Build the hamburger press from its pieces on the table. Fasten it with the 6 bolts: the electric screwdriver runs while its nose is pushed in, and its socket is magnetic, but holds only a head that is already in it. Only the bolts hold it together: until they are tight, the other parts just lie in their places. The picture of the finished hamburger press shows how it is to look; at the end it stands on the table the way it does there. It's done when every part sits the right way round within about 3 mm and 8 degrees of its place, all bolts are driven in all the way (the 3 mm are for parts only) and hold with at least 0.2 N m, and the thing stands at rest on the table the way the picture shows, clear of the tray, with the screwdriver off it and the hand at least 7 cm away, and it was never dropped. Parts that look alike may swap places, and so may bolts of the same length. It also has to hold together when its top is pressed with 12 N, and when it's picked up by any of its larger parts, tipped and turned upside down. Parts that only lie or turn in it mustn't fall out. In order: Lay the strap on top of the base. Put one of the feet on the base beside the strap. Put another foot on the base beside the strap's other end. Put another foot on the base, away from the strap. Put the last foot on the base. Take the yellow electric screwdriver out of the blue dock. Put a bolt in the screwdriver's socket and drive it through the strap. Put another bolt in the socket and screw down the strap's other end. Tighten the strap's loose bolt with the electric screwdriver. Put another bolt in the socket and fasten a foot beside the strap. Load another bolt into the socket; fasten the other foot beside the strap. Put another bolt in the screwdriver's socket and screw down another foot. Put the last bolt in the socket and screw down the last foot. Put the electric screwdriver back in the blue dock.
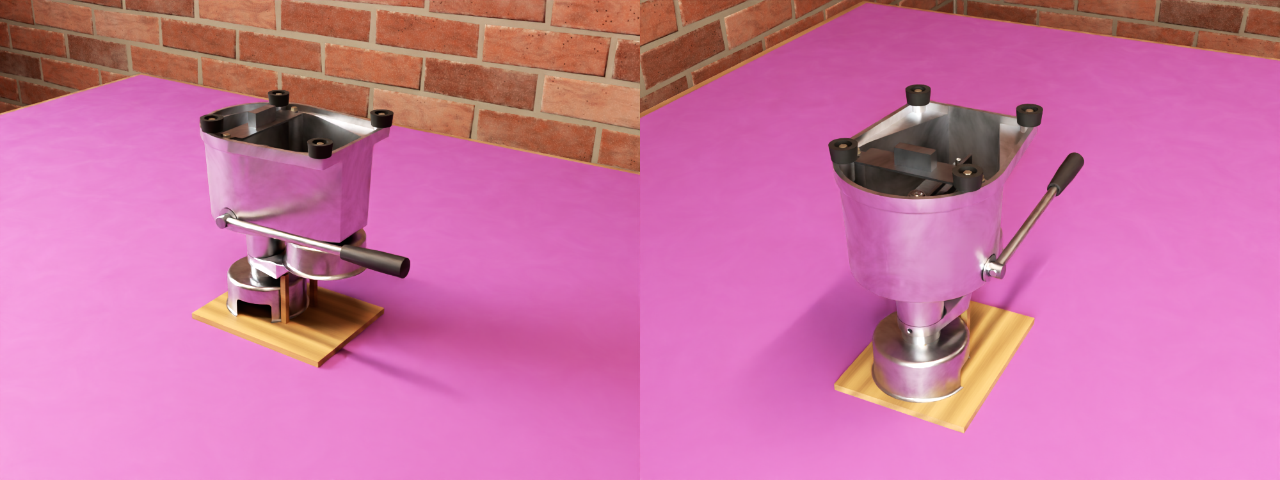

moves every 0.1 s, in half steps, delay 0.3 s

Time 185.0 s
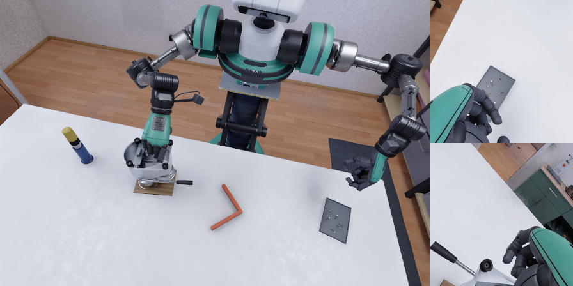C553 R466653356490599496493495400018t517524606i517570608m506544574r490541566l478539559e436646448 L617663345444579526462448577006t518468606i518438607m506457574r490460566l479461560e674618428

R399494534499510497500 L520538486485500466500t499506504i498494505m500500504r500500503
R400494532499510497500 L520538486483500466500m500500502r500500502
R400492532497510497500 L522538487483500466500m500500502r500500501l500500501
R398494531497510497500 L520538488484500468500m500500501
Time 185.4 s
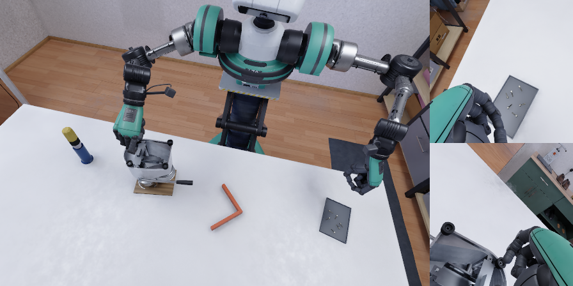C553 R448652362492600496487495401018t517524606i517570608m506544574r490541566l478539559e429641462 L622670343462591518454465581000t519459602i520447603m506457570r490460563l479461556e674619428

R395496533499508497500 L519536490486500471500
R396494535499508497500 L516528493490500477500
R398494536499510497500e495452541 L510518495493500484500
R397496533499510497500 L504508500497500492500
